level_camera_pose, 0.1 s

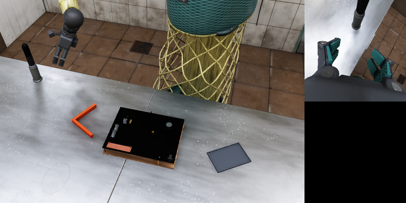R -443 867 1116, -45 89 1, 2 0 100, 87. Base. Camera 1762, 0 73 69, 100 0 0
R389717529455589501502500600087 B500500500

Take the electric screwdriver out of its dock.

R379713527444583497495500600082
